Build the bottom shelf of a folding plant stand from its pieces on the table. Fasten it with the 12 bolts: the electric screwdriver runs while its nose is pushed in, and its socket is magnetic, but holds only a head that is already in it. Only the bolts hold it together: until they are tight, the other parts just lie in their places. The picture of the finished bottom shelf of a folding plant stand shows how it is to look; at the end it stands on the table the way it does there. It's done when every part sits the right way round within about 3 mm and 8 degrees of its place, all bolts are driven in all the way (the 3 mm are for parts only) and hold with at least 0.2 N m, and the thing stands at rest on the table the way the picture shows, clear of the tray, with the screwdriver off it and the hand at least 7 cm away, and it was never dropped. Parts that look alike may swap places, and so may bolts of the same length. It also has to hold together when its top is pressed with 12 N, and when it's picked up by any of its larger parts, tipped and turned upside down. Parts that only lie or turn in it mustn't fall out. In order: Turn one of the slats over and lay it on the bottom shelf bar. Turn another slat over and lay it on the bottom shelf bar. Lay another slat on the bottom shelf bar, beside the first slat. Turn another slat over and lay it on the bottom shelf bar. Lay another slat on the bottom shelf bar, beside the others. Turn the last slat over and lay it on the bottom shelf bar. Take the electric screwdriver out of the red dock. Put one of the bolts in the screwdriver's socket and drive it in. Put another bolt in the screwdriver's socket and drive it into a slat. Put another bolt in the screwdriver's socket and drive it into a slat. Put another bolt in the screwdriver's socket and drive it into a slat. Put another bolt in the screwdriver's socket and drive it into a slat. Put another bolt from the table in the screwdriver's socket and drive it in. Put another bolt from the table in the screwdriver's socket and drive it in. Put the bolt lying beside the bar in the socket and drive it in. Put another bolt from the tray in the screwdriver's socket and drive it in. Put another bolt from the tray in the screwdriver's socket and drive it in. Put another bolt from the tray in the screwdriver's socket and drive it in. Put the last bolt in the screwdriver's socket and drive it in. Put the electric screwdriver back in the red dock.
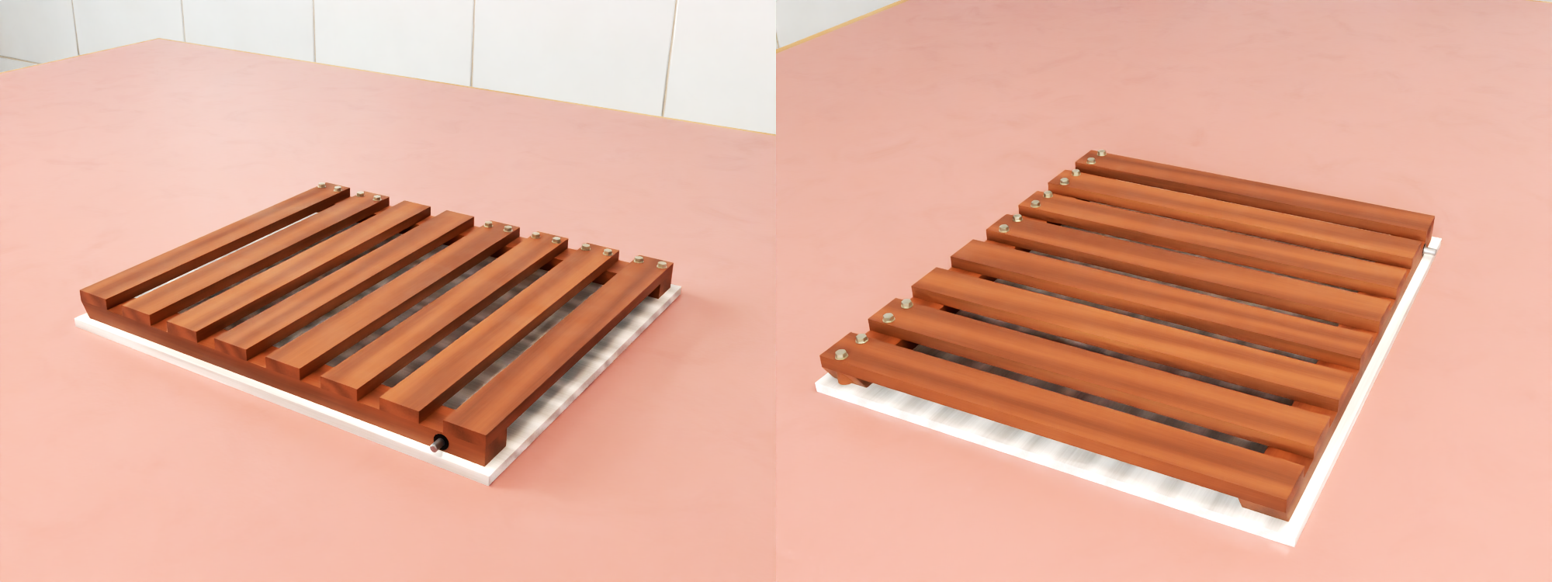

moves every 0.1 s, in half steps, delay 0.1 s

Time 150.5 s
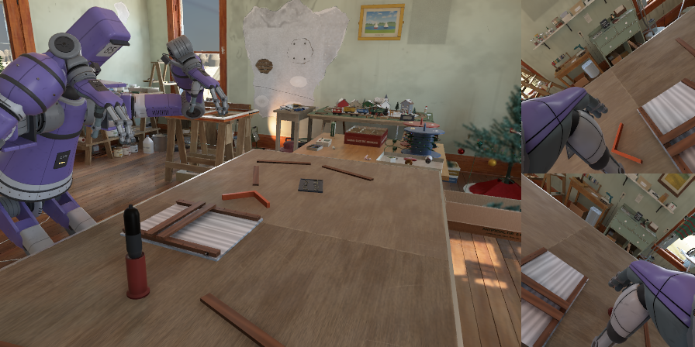C516 R409546472500600500592500460096t515488623i521606624m504606625r487607622e347546439 L454540553500600500408500540096t515512623i521394624m504394625r487393622e431542619

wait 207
L502500502
L509500513496502500500e494496524
L522502526492504499500e484494553
L540502547486508501500e472496580
L555504566480512502500
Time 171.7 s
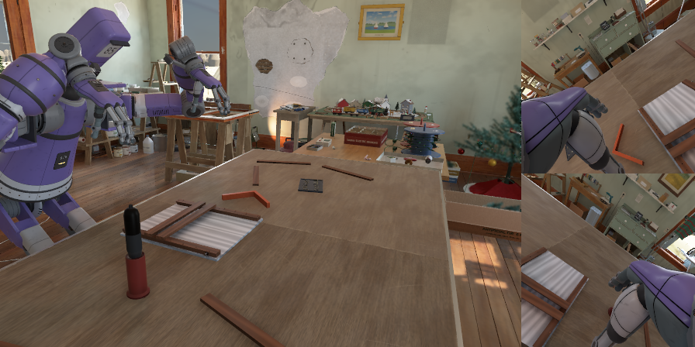C516 R409546472500600500592500461096t515488623i521606624m504606625r487607622e347546439 L457540556500600497409501541096t515512623i521394624m504394625r487393622e430541624

L562508581476514502500
L566506585474514500500
L568506583474514500500
L570506584474514500500
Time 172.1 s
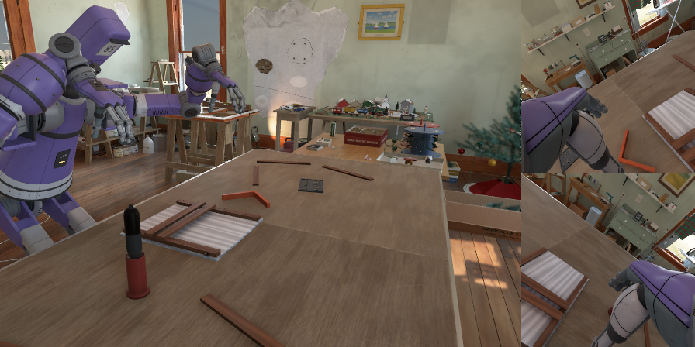C516 R409546472500600500592500461096t515488623i521606624m504606625r487607622e346546439 L469541571498598481413508549096t515512623i521394624m504394625r487393622e422546641

L570504584474514500500
L570502584474514502500
L566504577476514502500
L559508567480512500500
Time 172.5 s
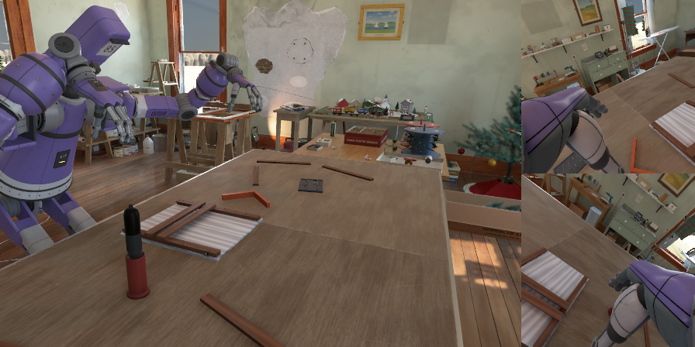C516 R409546472500600500592500460096t515488623i521606624m504606625r487607622e346546439 L484541589494592462419517556096t515512623i521394624m504394625r487393622e417549647

L544506548484508499500
L526504528492506499500
L511500513
L504500504500500500500
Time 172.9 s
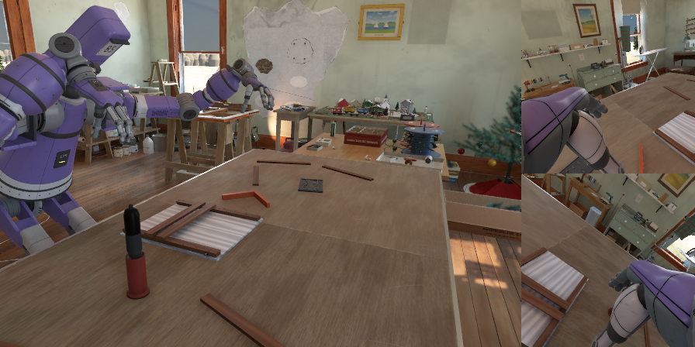C516 R409546472500600500592500460096t515488623i521606624m504606625r487607622e346546439 L494542599490587451423524559096t515512623i521394624m504394625r487393622e420548643

hold
hold
hold
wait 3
B498503500
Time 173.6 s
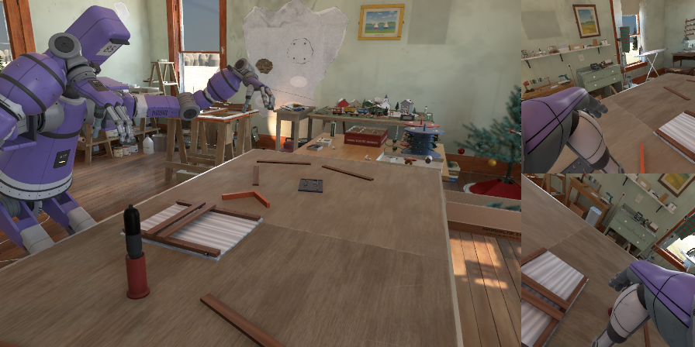C516 R409546472500600500592500460096t515488623i521606624m504606625r487607622e346546439 L494542600490587451423524559096t515512623i521394624m504394625r487393622e421547643

B495509500
B491516500
B487523500
B483528500
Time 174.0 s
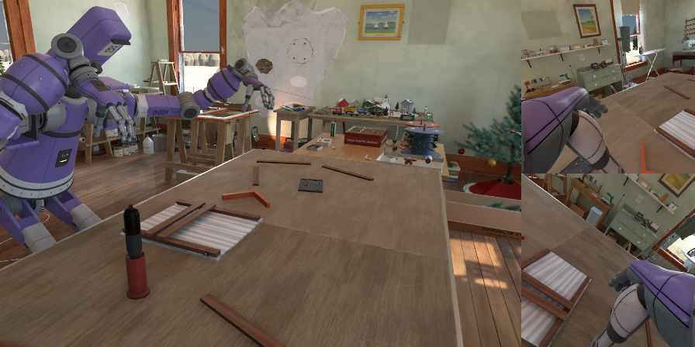C516 R408547477500600500592500461096t515488623i521606624m504606625r487607622e346546443 L494542605490587452423524559096t515512623i521394624m504394625r487393622e420547646

B482531499
B480533499
B480534500
B481533500
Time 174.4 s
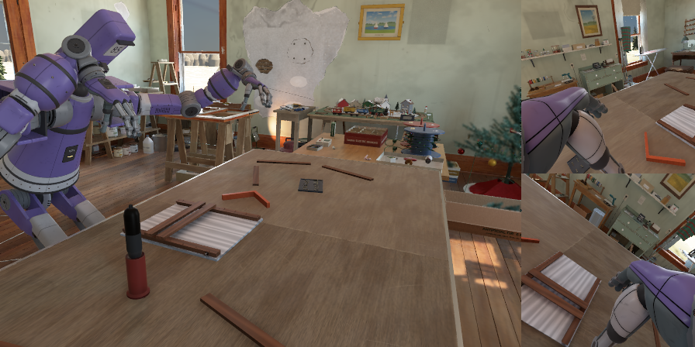C516 R406546493500600500592500460096t515488623i521606624m504606625r487607622e344546458 L492542620490587451423524559096t515512623i521394624m504394625r487393622e418547661

B482531500
B484527499
B487522500
B491516500
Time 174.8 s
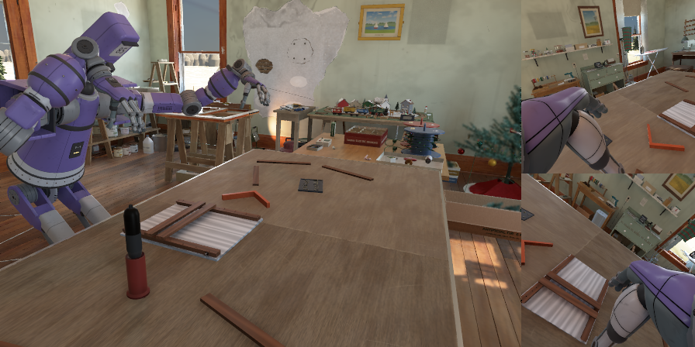C516 R404546508500600500592500460096t515488623i521606624m504606625r487607622e342546474 L490542635490587451423525559096t515512623i521394624m504394625r487393622e417547677

B494510500
hold
hold
hold
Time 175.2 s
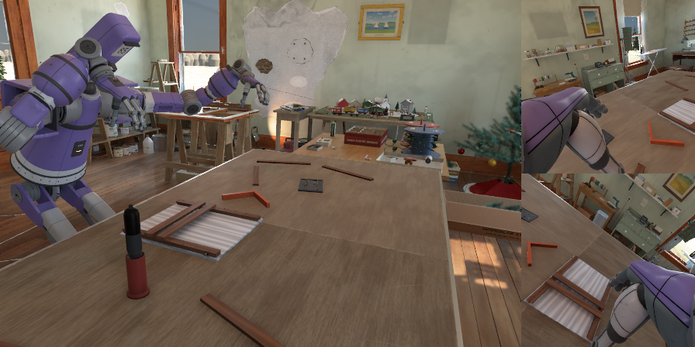C516 R403546512500600500592500460096t515488623i521606624m504606625r487607622e341546479 L489542639490587451423525559096t515512623i521394624m504394625r487393622e416547682

hold
hold
hold
hold
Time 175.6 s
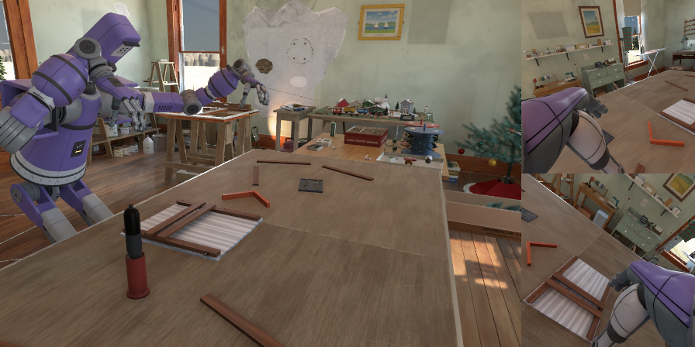C516 R404546511500600500592500460096t515488623i521606624m504606625r487607622e341546479 L489542639490587451423524559096t515512623i521394624m504394625r487393622e416547682

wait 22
Li499500500m500508500r500502501
Li497500500m500530494r500525500
Li495500500m501553474r501555484
Li495500500m502552453r502560458
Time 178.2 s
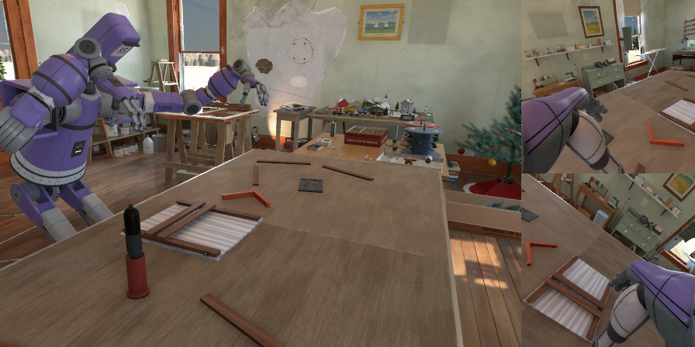C516 R404546511500600500592500460096t515488623i521606624m504606625r487607622e341546479 L489542639490587451423524559093t515512623i519394624m504414623r487408623e416547682

Lm502531456r502540446
Lr502513463
Lr501502483
Lm500501498r500500495
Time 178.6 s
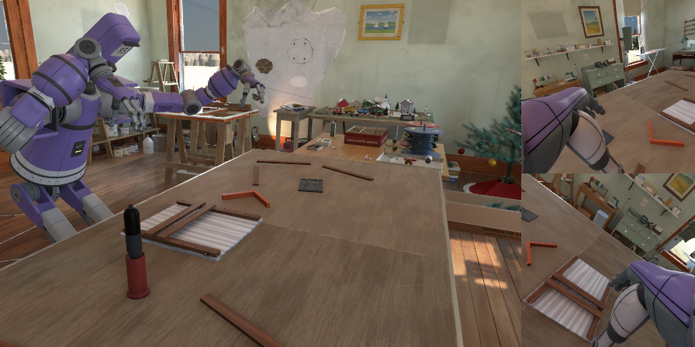C516 R404546511500600500592500460096t515488623i521606624m504606625r487607622e341546479 L489542639490587451423524559072t515512623i515395624m506456576r490460571e416547682

hold
hold
Lr500500499
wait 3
Li500502501
R502500498502500498500 L500508498502498500500t500494502i500512502
R508500499504500496500e488498495 L502520496506492500500t500489501i500517499
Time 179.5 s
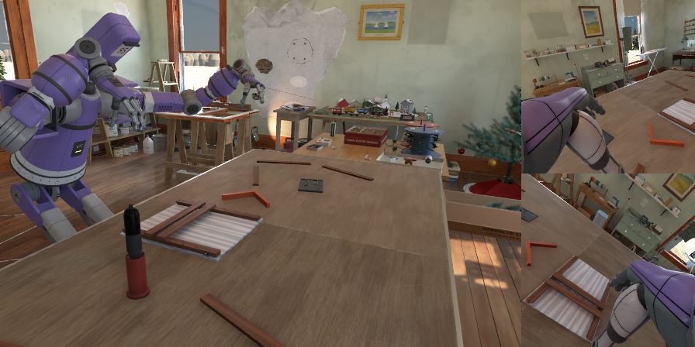C516 R404546511500600500592500460096t515488623i521606624m504606625r487607622e341546479 L489542639490587451423524559072t515512623i515395624m506457574r490460566e416547682

R516502497511502491500e479496492 L504540494512484501500t500489501i500514497
R525504494517504485500e471500490 L505560492516478503500t500489499i500510490
R529504492521504484500 L505572490518474503500t500491496i501510484
R531504494521502482500 L505574488520472504500t500489490i501511486
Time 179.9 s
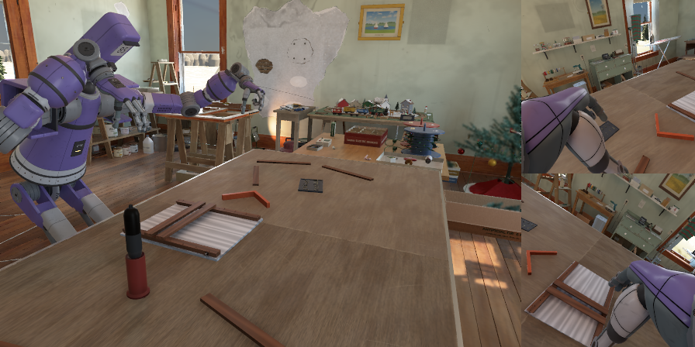C516 R407547511507600507591497459096t515488623i521606624m504606625r487607622e337546478 L490551638494590458417519553050t515500624i515414621m506457574r490460566e413551686

R533504494521502482500 L505576490522472504500t500488484i501509492
R531504492523504482500 L505578488522472504500t500490486i500503498
R531502492523504482500 L505576488520470502500t500492494
R531504490522504480500 L507576487520470502500t500495501i501507498m500500499r500500499
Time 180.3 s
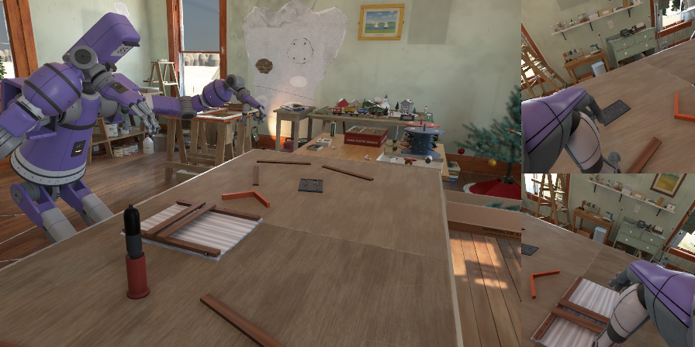C516 R414547510520595524589492456096t515488623i521606624m504606625r487607622e334550477 L492567636499596472407509536029t516485610i516425608m506457574r490460566e410555689

R533504492522504480500 L509578487522472504500t501488500i503515495m500500497r500500497
R535506493523504482500 L509576485522472504500t502481496i504521491
R535506493523504482500 L511574485520472504500t502482492i503515493m500500497r500500497
R533506494522504480500e486522501 L511576487520474504500t501491493i500505499m500500497r500500497
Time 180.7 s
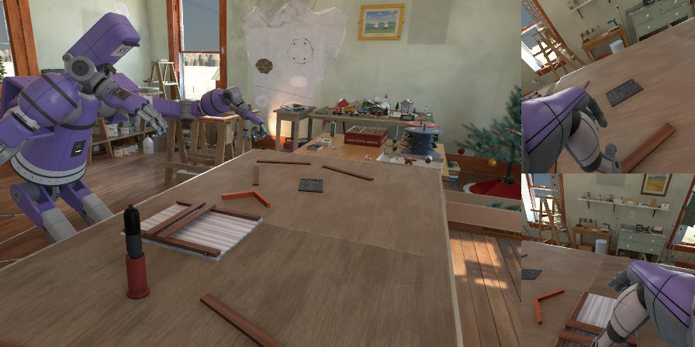C516 R422548509533586538587488452096t515488623i521606624m504606625r487607622e331556477 L493584634501599487401503516010t516473609i519439603m506457572r490460564e411560686

R531506494522504480500 L509572489516480501500t499513500i497483506m500500502r500500503
R531506494523504482500 L505564492512486501500i497482507m500500502e505518484
R532506496523504482500 L500560496506492500500i497485505
R532506496521504482500 L500554498504496500500m500500502
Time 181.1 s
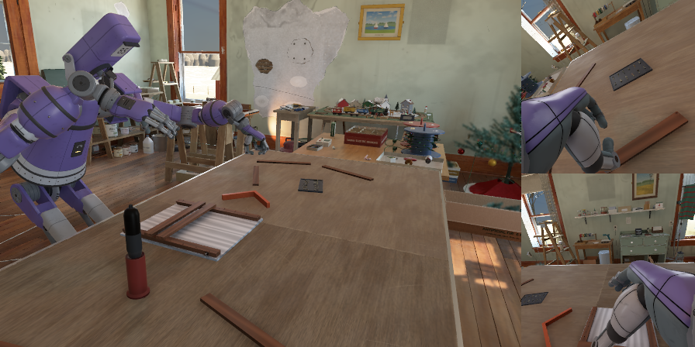C516 R429549508545573551584485447096t515488623i521606624m504606625r487607622e328562477 L495600632500600498400500501014t517474605i518432605m506457572r490460565e413565680

R526506496517504485500 L498550500m500500502
R516504497511502489500 L498538500
R510500499506502494500 L498524500
L500510500
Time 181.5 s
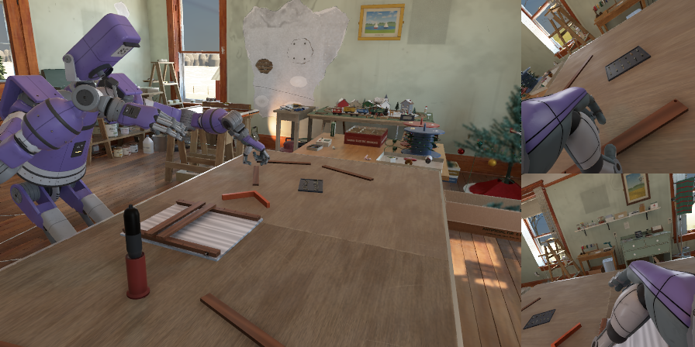C516 R435549508554561558581482444096t515488623i521606624m504606625r487607622e328567479 L495610632500600500400500499022t516479606i517427607m506457574r490460566e412569680

hold
R500502500
hold
hold
hold
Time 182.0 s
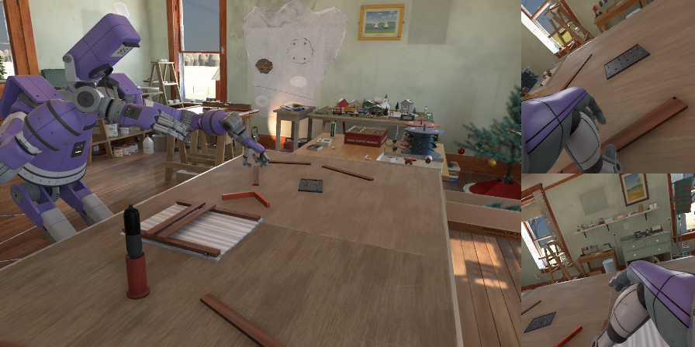C516 R436549508555560559580483443096t515488623i521606624m504606625r487607622e329567479 L495611632500600500400500499022t516479606i517427607m506457574r490460566e412569680

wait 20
L500508500
L502518500
L504528500
L504536502
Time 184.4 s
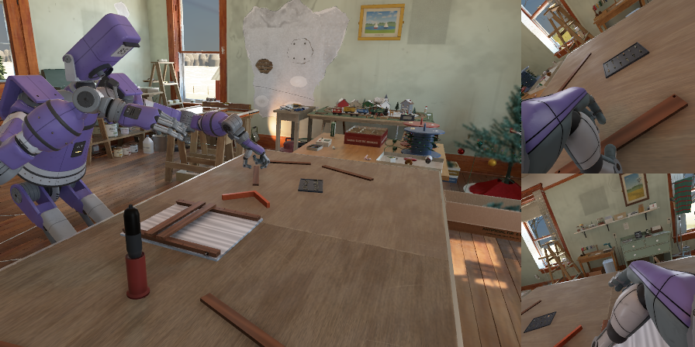C516 R436549508555560558580483443096t515488623i521606624m504606625r487607622e329567479 L495614632500600500400500499022t516479606i517427607m506457574r490460566e412570680

L502534502
L502524500
L500518500
L500516500
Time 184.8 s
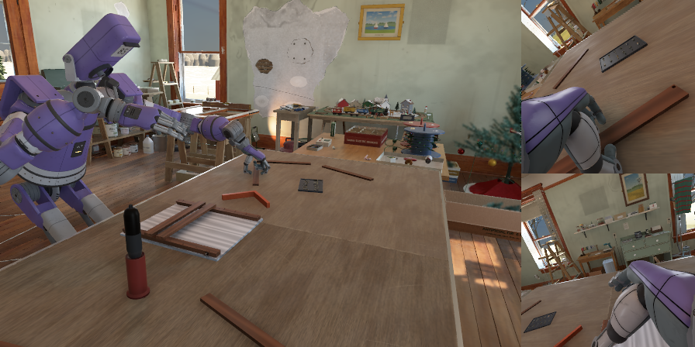C516 R436549508555560558580483443096t515488623i521606624m504606625r487607622e329567479 L496620632500600500400500499022t516479606i517427607m506457574r490460566e411572679

hold
L500504500
Lt500499500i500501500
Lt501496500i501505500
hold
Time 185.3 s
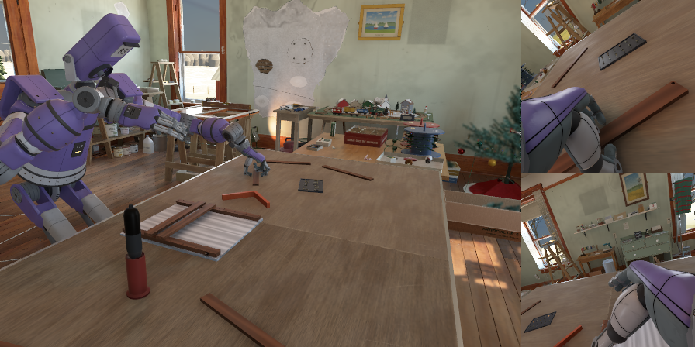C516 R436549508555560558580483443096t515488623i521606624m504606625r487607622e329567479 L496622632500600500400500499022t516479606i517427607m506457574r490460566e411573678

Lt501496500i501505500
Li500504500
Li500504500
Lt500498500i500504500
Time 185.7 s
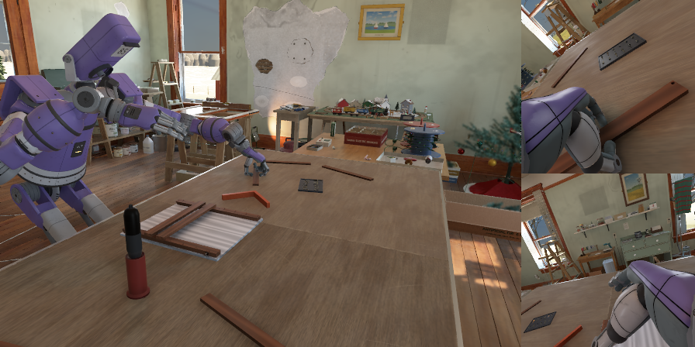C516 R436549508555560558580483443096t515488623i521606624m504606625r487607622e329567479 L496622632500600500400500499014t517474606i518433607m506457574r490460566e411573678

Lt500497500i500504500
Li500499500
Lt500499499i500502499
Lt500497498i501504498m500500497r500500498
L500500500t500496498i501507497r500500497
Li501506498m500500497
Lt500495499i501507498m500500497r500500497
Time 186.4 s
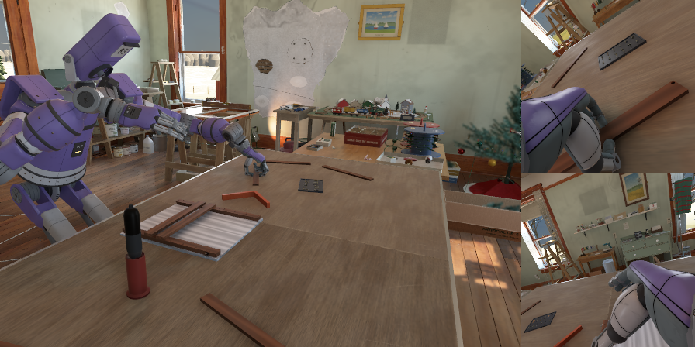C516 R436549508555560558580483443096t515488623i521606624m504606625r487607622e329567479 L496622632500600500400500499011t517472606i518435607m506457572r490460564e411573678

Lm500500497r500500497
Lm500500497
Lm500500497r500499497
Lm500500497
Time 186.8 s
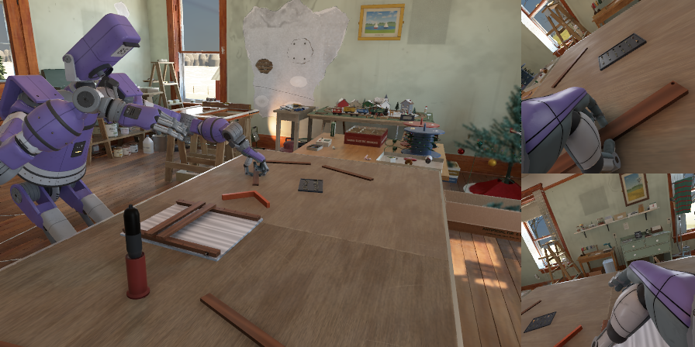C516 R436549508555560558580483443096t515488623i521606624m504606625r487607622e329567479 L496621632500600500400500499011t517472606i518436608m506457568r490460561e411573678

Ri499500500m500490500r500497501 Lm500500497r500499497
Ri497500500m500466493r500476499 Lm500500497r500499497
Ri495500500m501445471r501442481 Lm500499498
Ri495500500m502450457r502439455 Lm500499498r500499498
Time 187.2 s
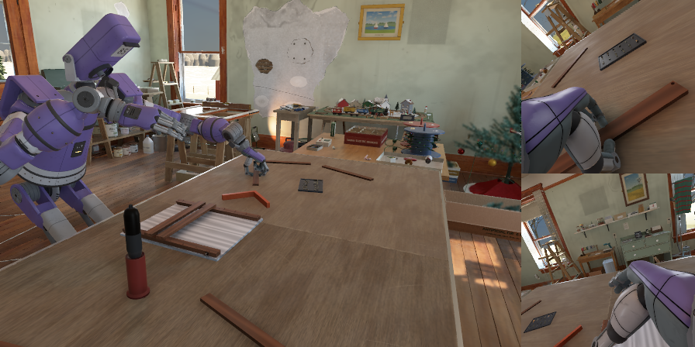C516 R436549508555560558580483443096t515488623i520606624m504594625r487600623e329567479 L496621632500600500400500499011t517472607i518436608m506456565r490458557e411573678

Rm502472461r503460449 Lm500499499r500499499
Rm501491479
Rm501498492r501499485
Rm500500494r500501494
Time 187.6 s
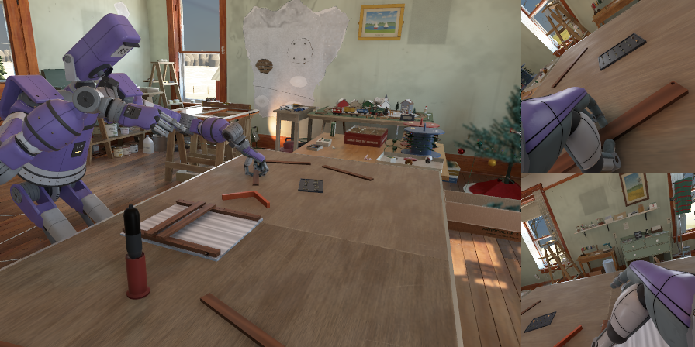C516 R436549508555560558580483443072t515488623i515605624m506544580r490539572e329567479 L496621632500600500400500499011t517472607i518436608m506455563r490457555e411573678

hold
Rm500500497 Lt501495498
hold
hold
hold
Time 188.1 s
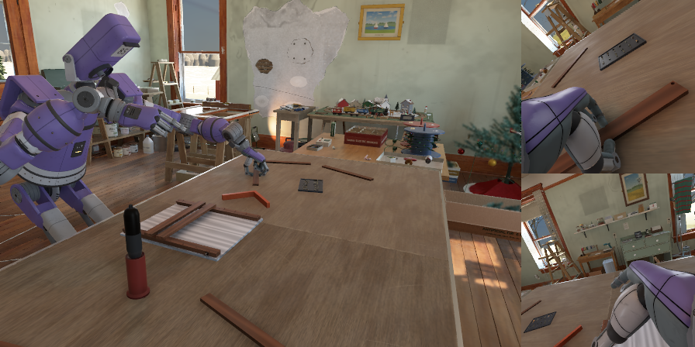C516 R436549508555560558580483443072t515488623i515605624m506544574r490540566e329567479 L496621632500600500400500499011t517472606i518435608m506455563r490457555e411573678

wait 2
R500500502502500500500t500504501i500491502 L500496500
R501500508506500502500t500509502i500485502 L500484500
R503500516509500509500t500511501i500484497 L500464500
R506500523515500515500t500512500i500488493 L500436500
R510500529521502520500t500510496i500490485 L498414500498500498500e507464511
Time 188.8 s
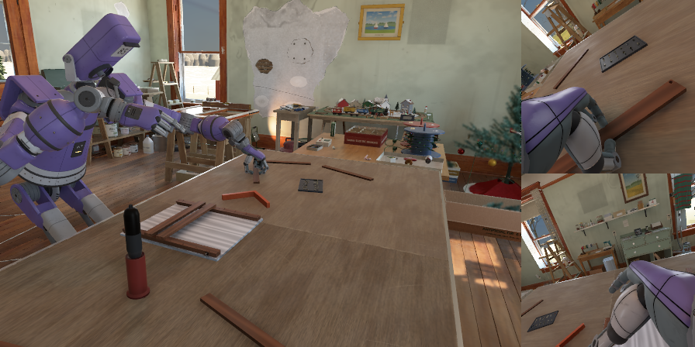C516 R436549510553559561581487442057t515496625i515591625m506544574r490540566e330567479 L496618632500600500400500499011t518472607i518436608m506455563r490457555e411572679

R509498535524502522500t500510491i501489486 L494402494494506496500
R507498535524502522500t500512483i501490490 L487406489490512495500
R507502535522500522500t501510486i501497496 L479426482485518491500
R509500535523500520500t500510490i500498499 L476444476481524488500
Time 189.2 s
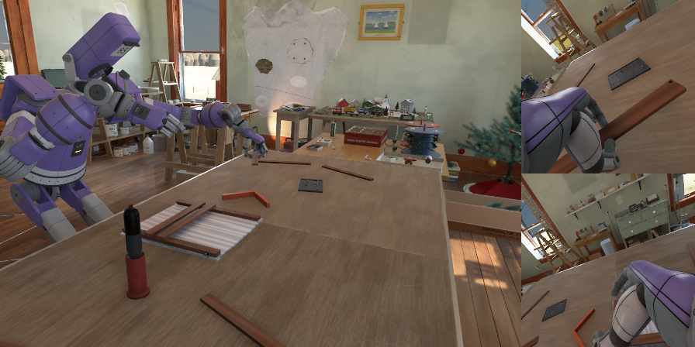C516 R438549517545556570580510441035t516510616i516576609m506544574r490540566e337565481 L494599631503600496400503503011t518472607i518436608m506455563r490457555e412565682

R509500537524502522500t500504497i500498500 L474458474477528488500
R509500535524502522500t500503499i500498500 L476466474477526488500
R509500535524502522500t500502499i500497499 L474466474477526486500
R509502533524502522500t501506499i501494498m500500497r500500497 L474468474477528486500
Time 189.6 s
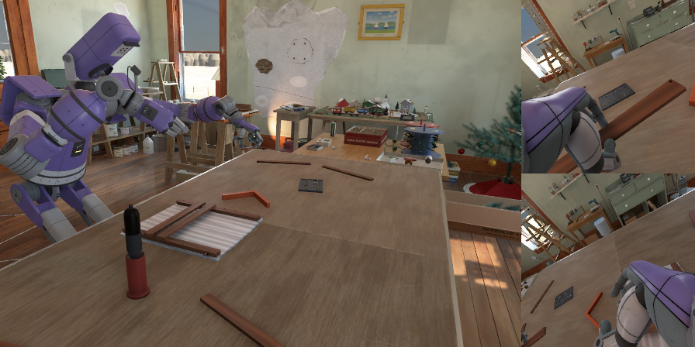C516 R439549525537549579576532444025t516519607i516574608m506544574r490540566e345564484 L489588625510597480403514520011t518472607i518436608m506455563r490457555e407562690

R509500533522502522500t501500500i500501500m500500499r500500499 L474468476477528486500t499495498
R511500535522500522500t501500500i500502500m500500501r500500501 L476466476477528486500
R511500535525500520500t500498500m500500502r500500502 L476466476477526488500
R511498535525502520500i500501500r500500501 L476468476477526488500t500495497
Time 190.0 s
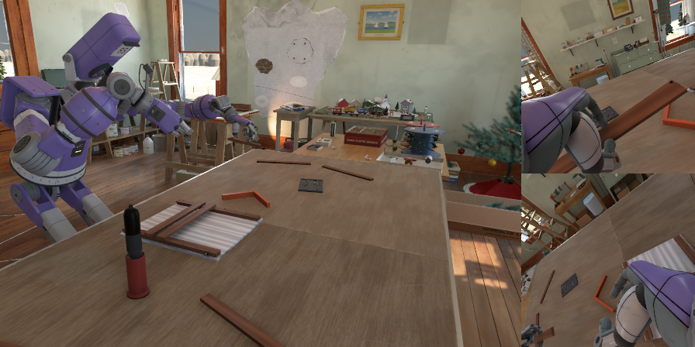C516 R441548533531540587569554451022t517521606i517573607m506544573r490540565e352563488 L484581618514591462411529536011t518472607i518436608m506455563r490457555e402560696

R509498535524502522500 L476468474477528486500
R507500537524502522500 L476470472477528486500
R507502535522502522500 L474472472477526488500
R507504535522502522500 L474470472475526488500e496514500
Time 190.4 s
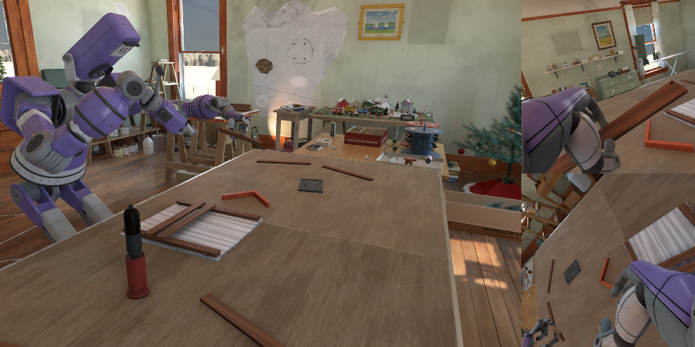C516 R443548541527527592558572462023t517520606i517574607m506544574r490540566e357563491 L478574612513582445423544547011t518472607i518436608m506455563r490457555e399560699

R507502537524500522500 L474470472477528486500
R509502537525500520500 L476470472477528486500
R509500537525502520500 L476468474477528486500
R507502537524502522500 L474468474477528486500
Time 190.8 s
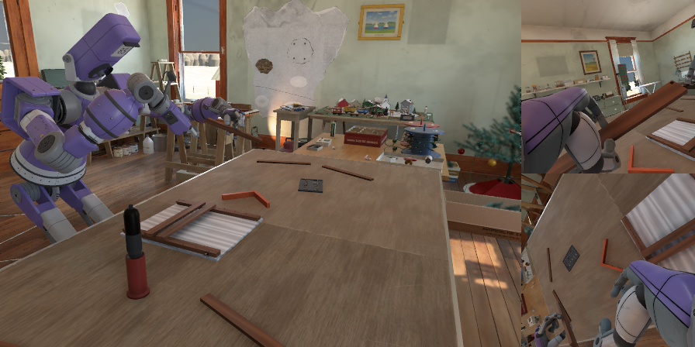C516 R445548548524515596545586476023t517520606i517574607m506544574r490540566e362564496 L473566606509570430438559552011t518472607i518436608m506455563r490457555e399565697

R507502537524502522500 L474468472477528486500
R509502537522502522500 L474470470477528486500
R509502537524502522500 L476470472477526486500
R507502537524502522500 L478472472477526486500
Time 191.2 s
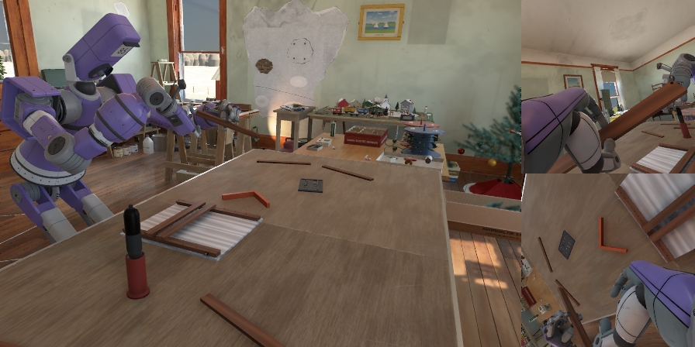C516 R446548557524501597530595491023t517520606i517574607m506544574r490540566e366566500 L467559600500557418456574551011t518472607i518436608m506455563r490457555e401576689

R507502537525500520500 L478470472477528486500
R509502537525500520500 L478468470477528486500e522520448
R507502539524502522500 L478470470479528488500
R505502539524502522500 L478470470479528488500
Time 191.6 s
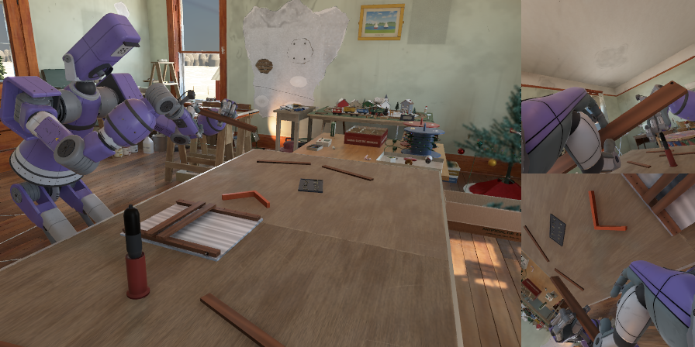C516 R448547564525488596515599509023t517520606i517574607m506544574r490540566e369568505 L462552593488543411474586545011t518472607i518436608m506455563r490457555e405583678

R505502535523502520500 L478470470479526486500
R506502533521502520500e510520527 L480472470479524486500
R504502524517500515500 L486478477483520491500
R501502516509500509500 L491486485490512495500
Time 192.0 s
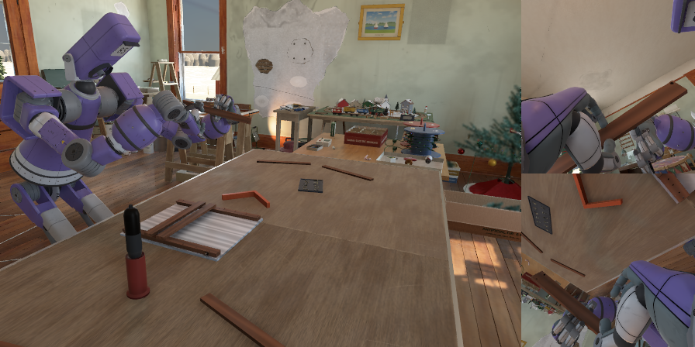C516 R450547572530476592499597526023t517520606i517574607m506544574r490540566e371572511 L456545587474531409491594534011t518472607i518436608m506455563r490457555e410585666

L494492494496506498500
R500500502502500500500 Li501507497
R500500500
hold
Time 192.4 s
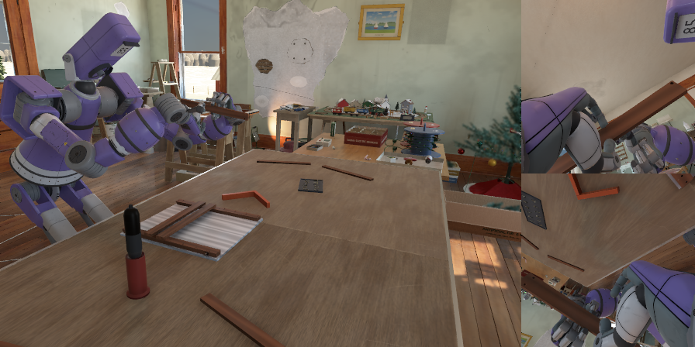C516 R450547574531473591495595530023t517520606i517574607m506544574r490540566e372573512 L455543585469527409495595530011t518472607i518436608m506455563r490457555e412585661

hold
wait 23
Lt499495498
hold
hold
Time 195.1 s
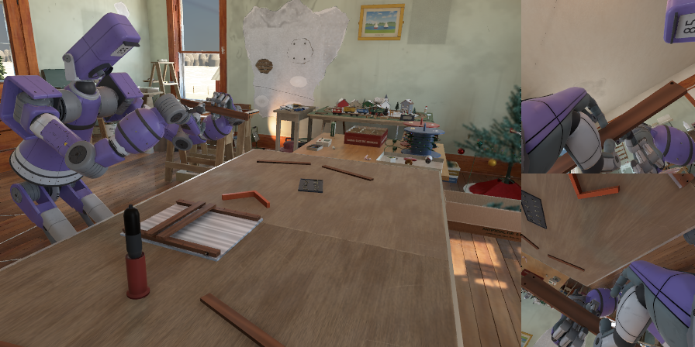C516 R450547574531472591496595530023t517520606i517574607m506544574r490540566e372573512 L455543585469527409495595530011t518472607i518436608m506455563r490457555e412585662

hold
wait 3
R502500502
R507496509500500502500
R515494517e514480505
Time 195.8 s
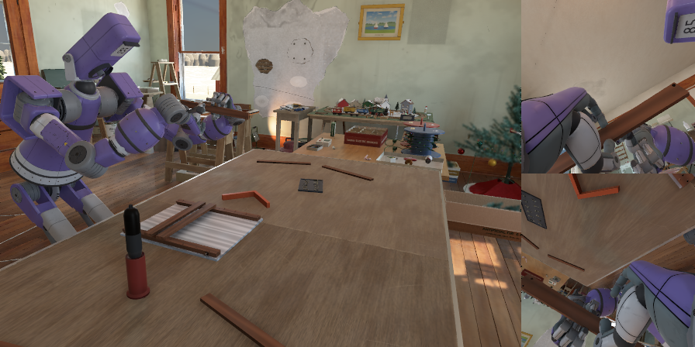C516 R450547574531472591495595530023t517520606i517574607m506544574r490540566e372573512 L455543585469527409495595530011t517472607i518436608m506455563r490457555e412585662

R526490528498500502500
R532488533498500502500e527464518
R526488532
R518490527500500502500
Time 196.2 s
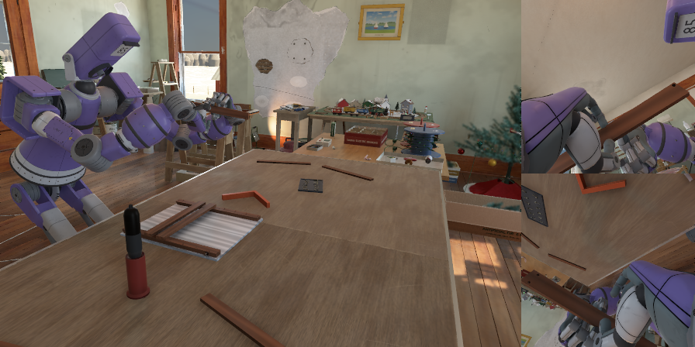C516 R455545580531474591494595529023t517520606i517574607m506544574r490540566e376568515 L455543585469527409495595530011t517472607i518436608m506455563r490457555e412585662

R512492525
R510494525
R508496523
R505494516
